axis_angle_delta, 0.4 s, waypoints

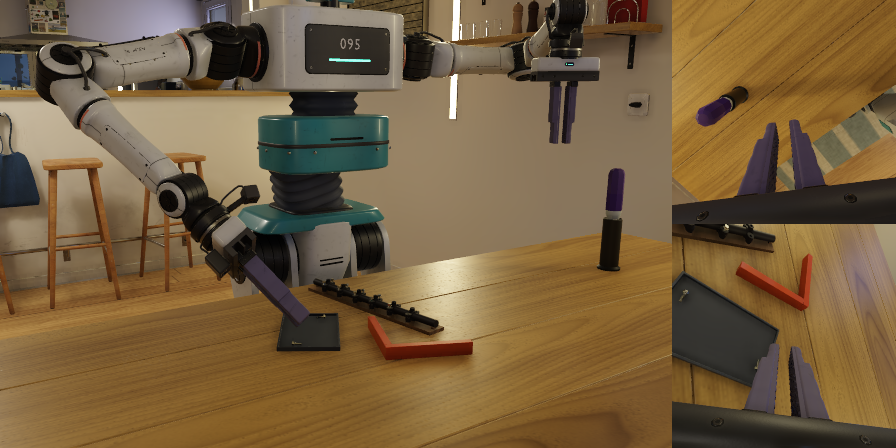R 471 -296 55, 60 46 -66, 80 -31 51, 13. L 359 399 287, 0 0 -100, -50 -87 0, 15. Base. Camera 1261 -707 379, -84 51 -20, 52 86 0

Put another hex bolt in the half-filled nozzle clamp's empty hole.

right position: 0.1 -0.4 -1.7; rotation: -0.21 -0.93 -0.30 1.7
left position: 0.0 0.0 0.0; rotation: 0.55 -0.52 0.65 0.4
base: 0.0 0.0 0.0
